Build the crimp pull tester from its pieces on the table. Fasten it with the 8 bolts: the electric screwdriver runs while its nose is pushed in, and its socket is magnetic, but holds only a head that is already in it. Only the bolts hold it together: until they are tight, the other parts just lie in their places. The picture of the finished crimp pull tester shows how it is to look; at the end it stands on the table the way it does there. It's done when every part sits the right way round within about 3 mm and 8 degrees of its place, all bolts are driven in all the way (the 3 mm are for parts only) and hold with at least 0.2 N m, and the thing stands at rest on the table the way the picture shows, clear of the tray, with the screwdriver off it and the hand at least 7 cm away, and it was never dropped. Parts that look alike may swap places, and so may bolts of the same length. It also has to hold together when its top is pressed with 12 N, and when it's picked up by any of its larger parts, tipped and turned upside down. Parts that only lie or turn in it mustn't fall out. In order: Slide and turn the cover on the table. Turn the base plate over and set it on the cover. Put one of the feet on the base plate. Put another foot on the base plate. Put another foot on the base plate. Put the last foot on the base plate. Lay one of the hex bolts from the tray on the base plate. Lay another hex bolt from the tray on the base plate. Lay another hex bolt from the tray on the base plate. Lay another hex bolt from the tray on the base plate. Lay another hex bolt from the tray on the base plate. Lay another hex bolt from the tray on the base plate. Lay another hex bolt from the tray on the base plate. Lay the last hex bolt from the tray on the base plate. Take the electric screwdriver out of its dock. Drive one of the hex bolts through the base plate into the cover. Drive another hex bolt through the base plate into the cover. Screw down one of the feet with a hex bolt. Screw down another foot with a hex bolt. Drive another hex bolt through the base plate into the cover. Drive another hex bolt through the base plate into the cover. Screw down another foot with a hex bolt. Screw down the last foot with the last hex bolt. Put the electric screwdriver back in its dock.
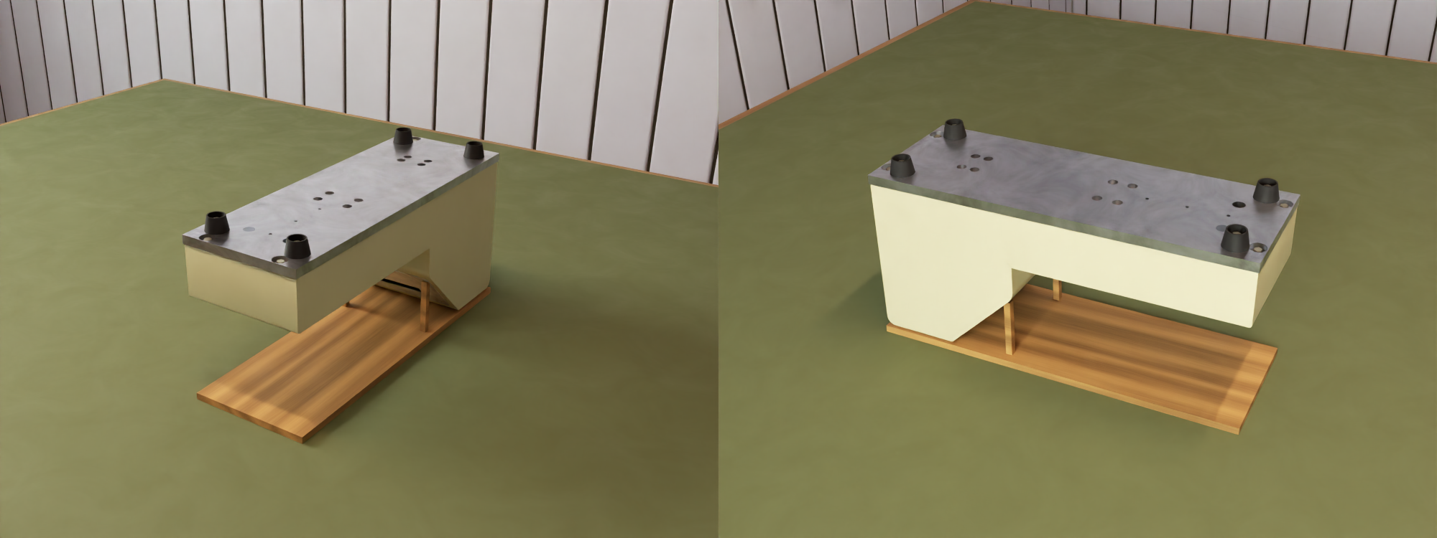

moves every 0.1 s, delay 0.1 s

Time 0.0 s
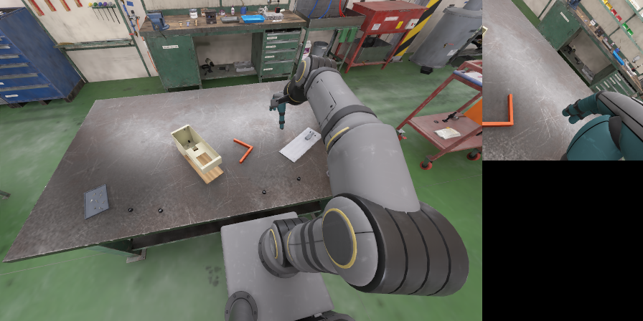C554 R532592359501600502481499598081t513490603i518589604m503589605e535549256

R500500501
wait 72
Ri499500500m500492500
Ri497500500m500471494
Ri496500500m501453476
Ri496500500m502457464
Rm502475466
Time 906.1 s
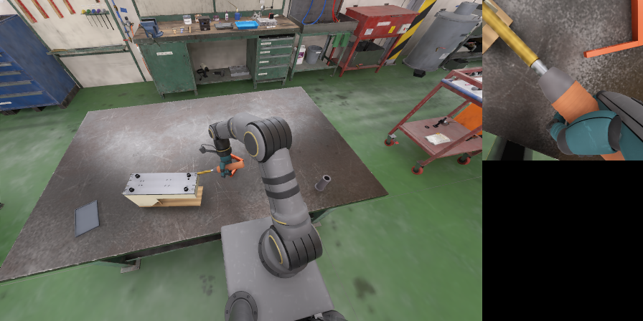C553 R485653339510548413522584549000t530555585i517530560m505529559e515565314

hold
hold
hold
R501502500500500503500
R502508500500500507500
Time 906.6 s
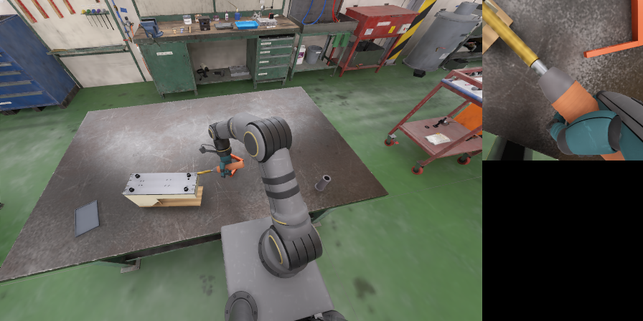C553 R485653339510548413522584549000t530555585i517530560m505529559e515565314

R502513500500500512500
R502516500500500514500
R501517501501500516500t499504498
R500518500501500515500
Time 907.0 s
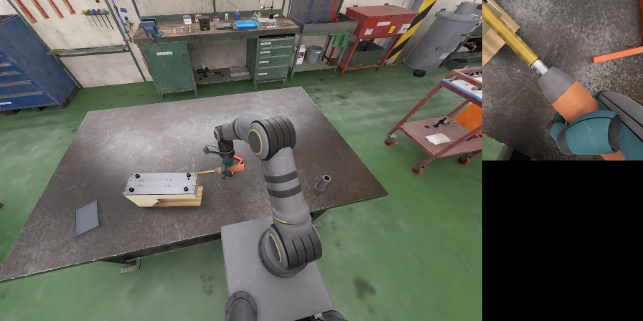C553 R486658339503548412509587548000t530555585i517530560m505529559e518565316

R500514500501500513500
R500509500
R499503501
Rm499510488
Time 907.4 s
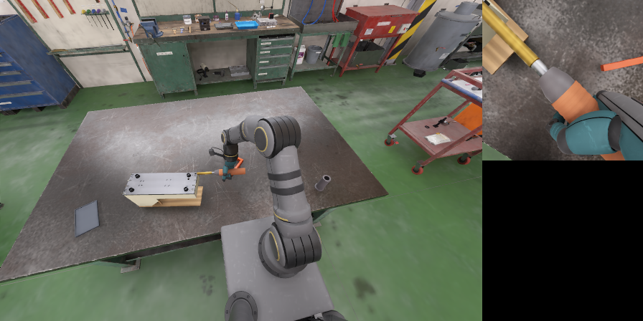C553 R485662339498548413499587549000t530555586i517530560m505529559e521566317

hold
hold
hold
hold
Rm501510488
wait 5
R499499500t498504497
hold
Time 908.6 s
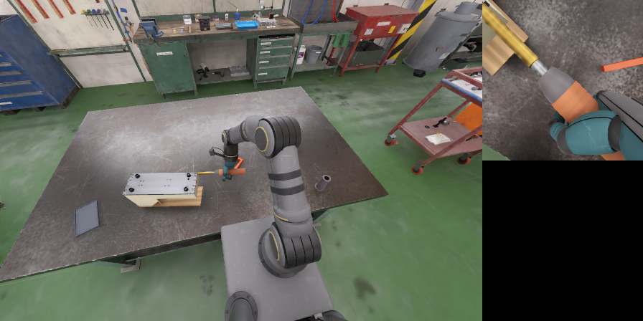C553 R485663339497549413499587549000t530555586i517530560m505529559e521566318

hold
Rt498504498
hold
hold
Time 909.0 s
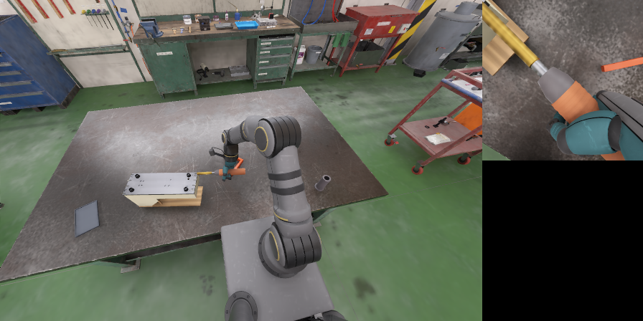C553 R485663339497549413499587549000t530555585i516530560m505529559e521566318

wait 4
Ri501508486
hold
R502489501
R505478501501498499500
R505470504504494496500
R502470507508489492500
R497474511511486489500
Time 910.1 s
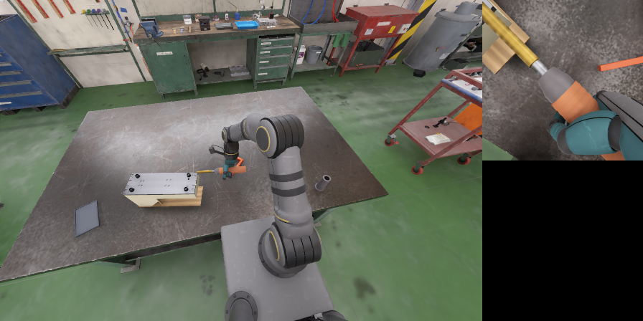C553 R487656339501550414499586550000t530555585i516530560m505529559e521562314

R493479512512484487500
R491482511513484487500
R489484510513483487500
R487483509513483487500
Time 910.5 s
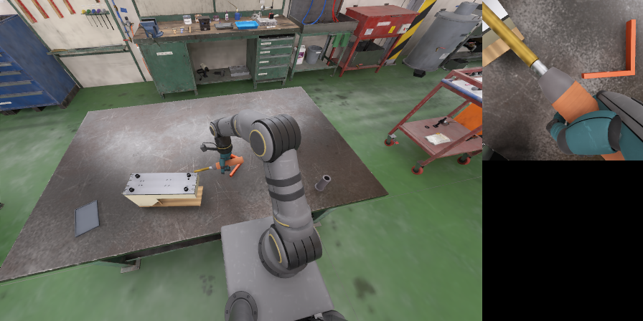C553 R485650343523560423501579562000t530555585i516530560m505529559e516561310

R485482508513483487500i502508486
R484480507513484487500
R483480506513484487500
R482480506513484487500
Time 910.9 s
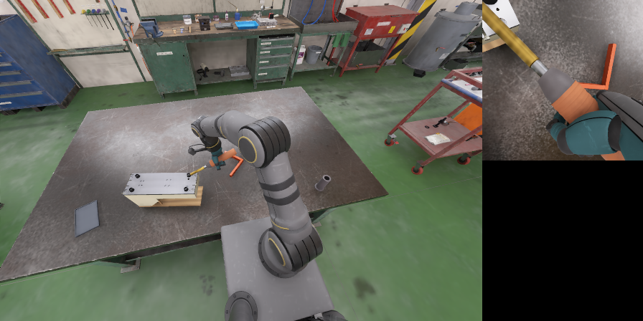C553 R481644346545565439499569572000t530555585i516530560m505529559e510561307

R481480506513484487500t498503498m499511488
R479481504513483487500
R478481502513483487500
R476481500513483488500
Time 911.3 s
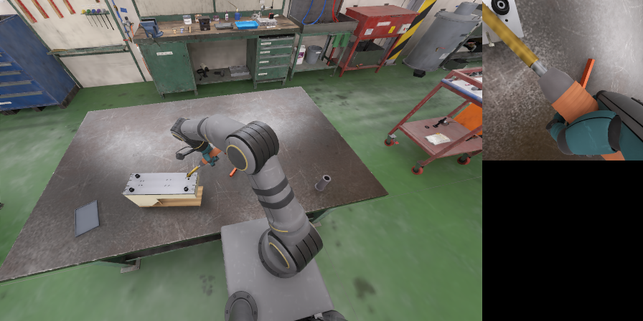C553 R475638349565564458495558581000t530555585i516530560m504529559e503562303

R475481499513484488500
R474481498512484488500
R473482498512484487500m501510488
R473482497513483487500
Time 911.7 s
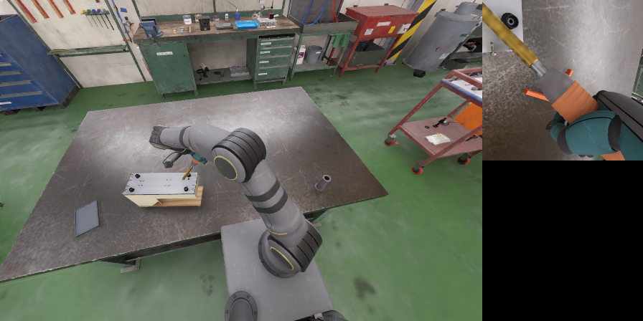C553 R467632349579558480487548587000t530555585i516530560m504529559e497564300

R473482496513483487500
R472482493513483487500
R470483492512484487500
R469484491512484488500t499504498
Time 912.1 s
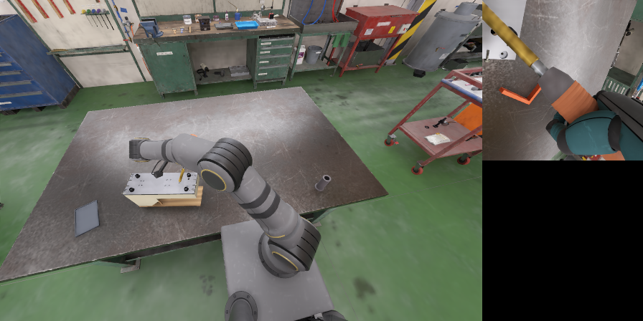C553 R459627349588548501478539589000t530555585i517530560m505529559e492566296

R469486490513484488500
R470486489513483488500
R470487487513483487500t498504498
R473489487511486489500
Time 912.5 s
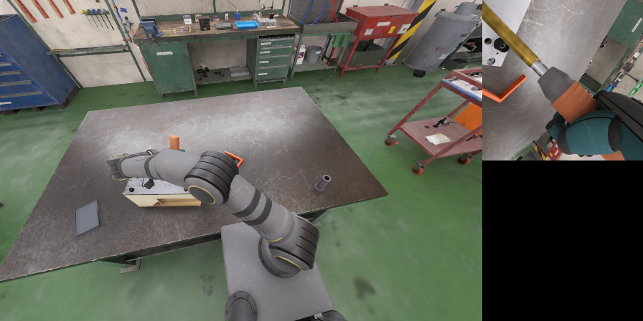C553 R449622346591534523466530589000t530555585i517530560m505529559e486570291

R478492488509489491500
R486495492506493494500
R494497496503496497500
R499498499
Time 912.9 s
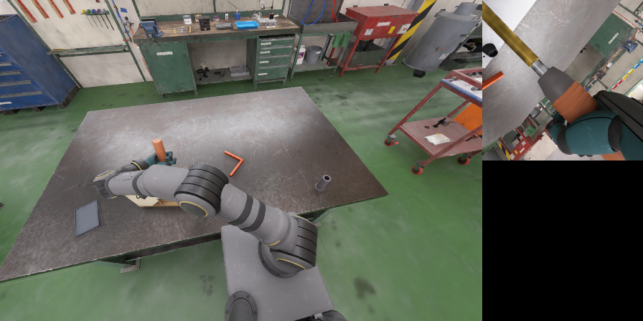C553 R441622342590519539458524587000t530555586i517530560m505529559e481578286

hold
hold
R501499501499500501500
hold
Rm499511488
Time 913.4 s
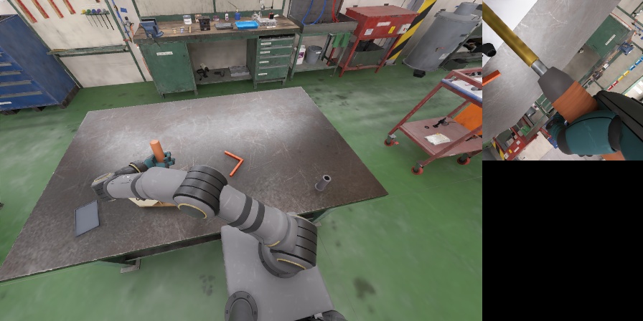C553 R441622342590518539457524587000t530555586i517530560m505529559e481577286

R501499500
hold
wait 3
Rm500510488
hold
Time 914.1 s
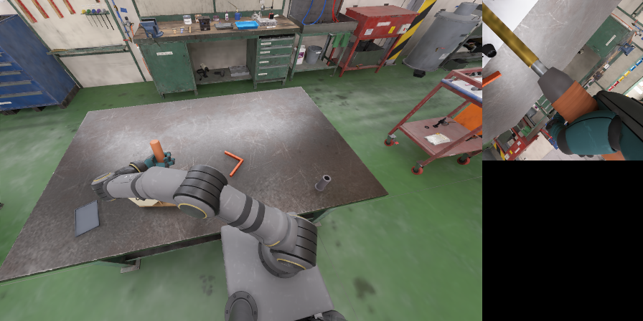C553 R441622342590519539457525587000t530555586i517530560m504529559e482577286

Rm501510488
hold
hold
hold
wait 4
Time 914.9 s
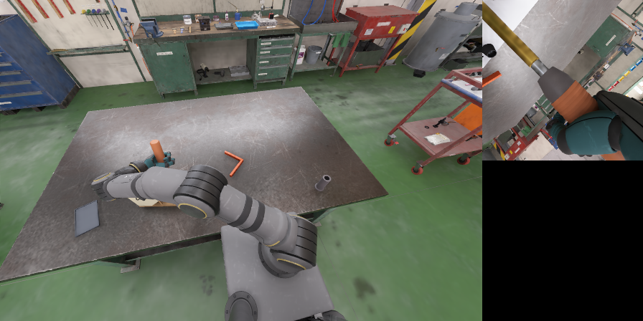C553 R441622342590519539457525587000t530555586i517530560m505529559e481577286

hold
hold
hold
hold
hold
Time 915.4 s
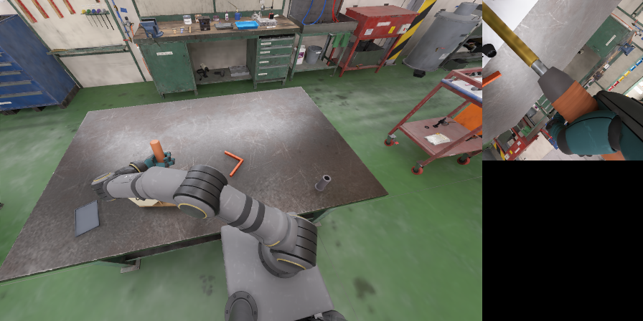C553 R441622342590519539457525587000t530555586i517530560m505529559e481577286

hold
Rm499510488
R505499504
R513500511
R521500519
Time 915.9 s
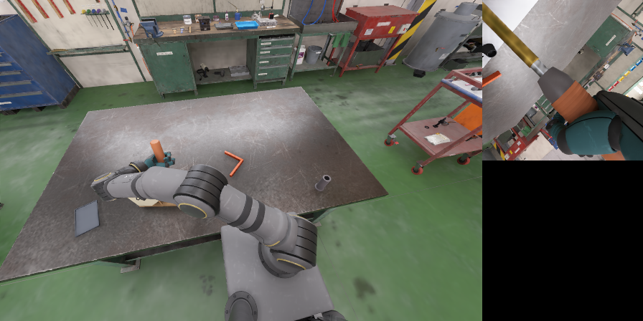C553 R442622343590518539457525587000t530555586i517530560m504529559e482577286

R528500526
R532499529
R535499530m500510488
R534500529
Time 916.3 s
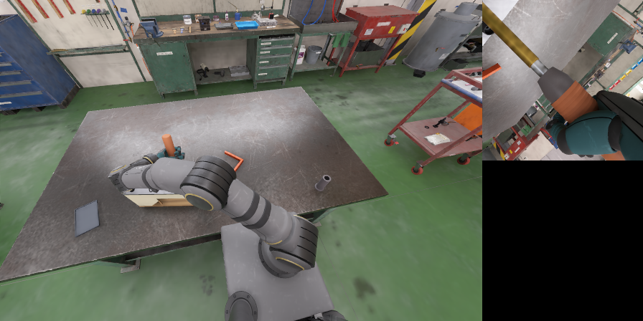C553 R452622352590518539457525587000t530555586i517530560m504529559e487571289

R532502527m501510488
R526505522
R517510514
R508511507
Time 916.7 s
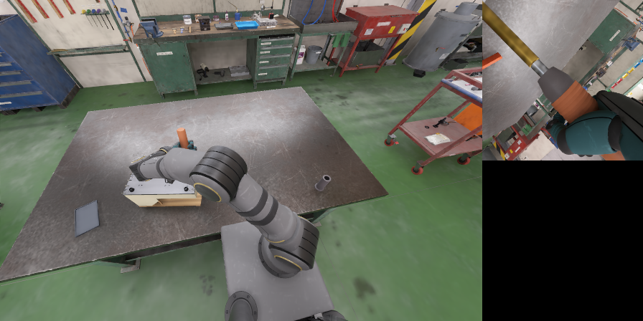C553 R459620359590518540456525586000t530555586i517530560m505529559e490565291

R503508502
hold
Rt499504497
hold
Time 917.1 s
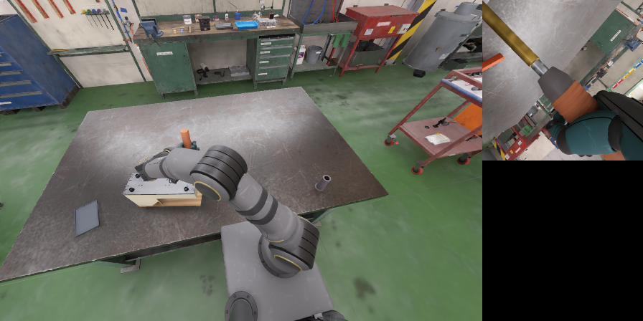C553 R460623360590518540456525586000t530555586i517530560m505529559e490565292

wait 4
Rt498503498
Rm499510488
hold
Rt498503499
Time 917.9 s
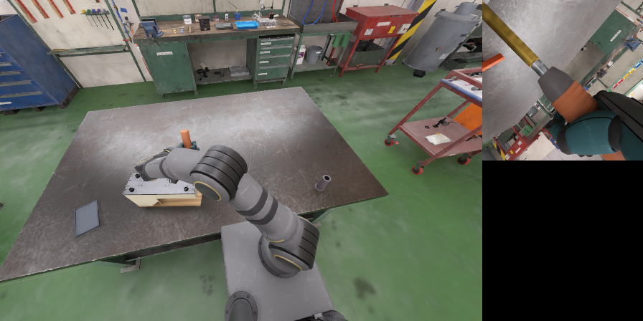C553 R460623360590519540456525586000t530555585i517530560m504529559e490565292

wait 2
Ri501509487
hold
Rm501510488
hold
Rt499504498
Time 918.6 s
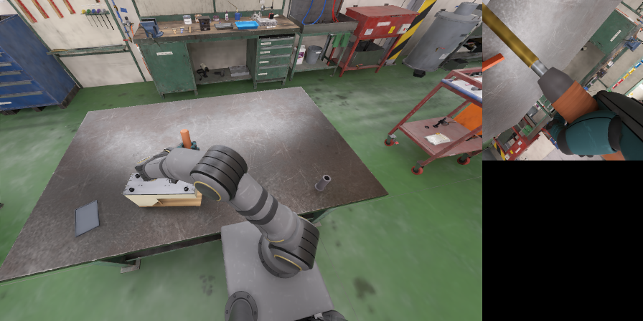C553 R460623360590519540456525586000t530555586i516530560m504529559e490565292

hold
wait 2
R502501500i502508486
R503502500
R503502500
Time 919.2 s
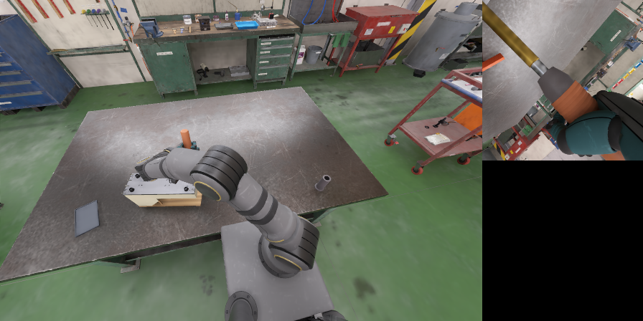C553 R460623360590519540456525586000t530555586i516530560m505529559e490565292

R502502500
R501502500
R501502500
R501502500
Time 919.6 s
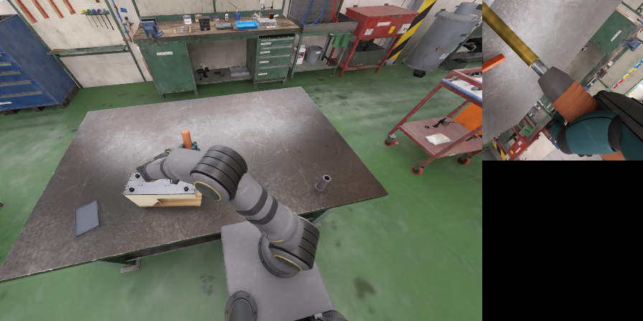C553 R460624360590519540456524586000t530555586i517530560m505529559e490565292

R501502500
R501502500t498504498
R501502500m499510488
R501502500
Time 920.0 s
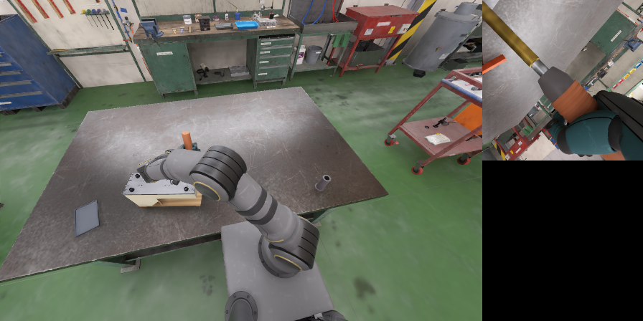C553 R460625360590519540456524586000t530555586i517530560m505529559e490566292

R501499500
hold
hold
Rt498504497m500510488
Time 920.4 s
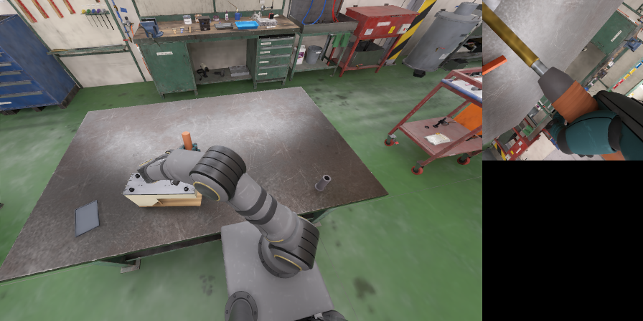C553 R460625360590519540456524586000t530555586i517530560m504529559e490566292

hold
Ri501508486
R501499501
Rm501510488
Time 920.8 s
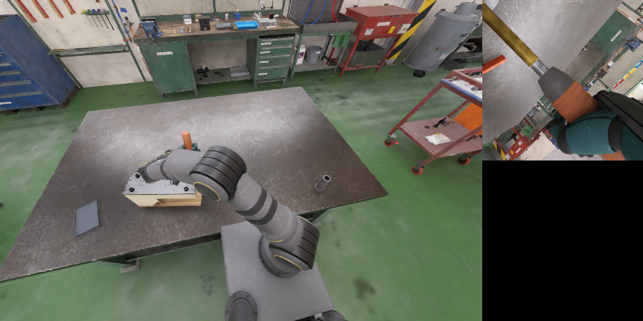C553 R460625360590519540456524586000t530555585i516530560m504529559e490566292

R501500501t498503498
R501500501
R501500500501499500500
R500499496503499499500
R500498491506500499500
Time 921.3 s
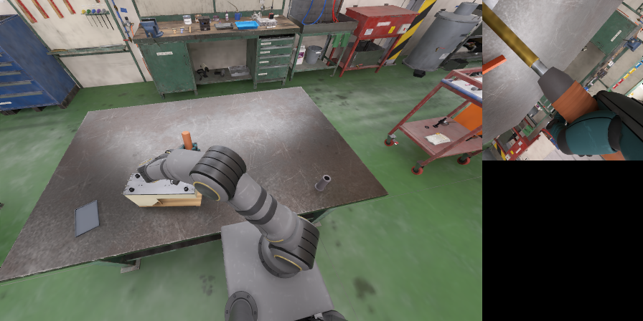C553 R460625360590519540456524586000t530555585i516530560m505529559e490566292

R499498488509500499500
R499498487510500499500t498503499
R499497487510500499500i502508486
R499497487510500499500m500510488
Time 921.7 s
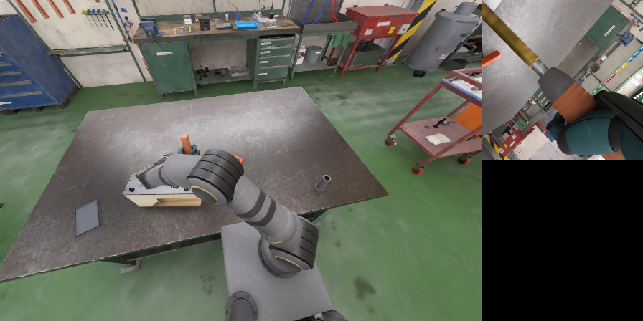C553 R460624357590514542456517588000t530555585i516530560m505529559e489566290

R499497487510500499500
R499498488509500499500
R500500492
hold
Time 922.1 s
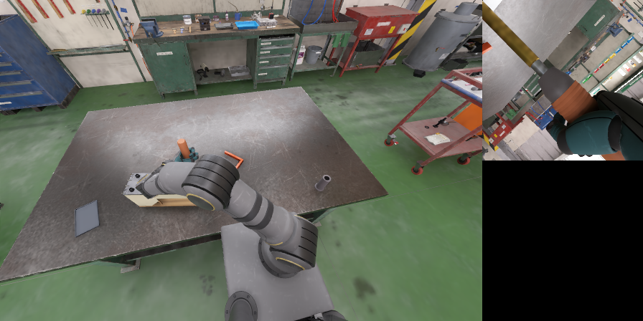C553 R459624352590507544456507589000t530555586i517530560m505529559e486568287

Rt499503498
hold
hold
Rm499510488
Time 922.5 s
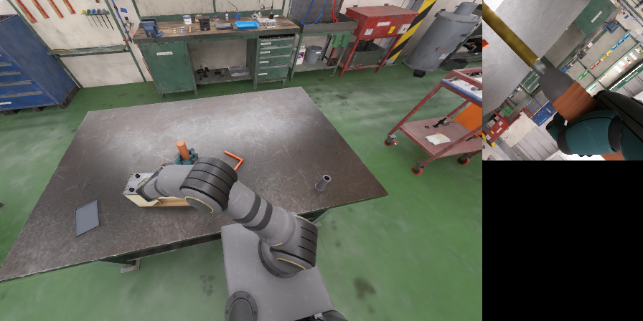C553 R459624351590507544456506590000t530555586i517530560m505529559e486568287

hold
R501499500
hold
R501500500
hold
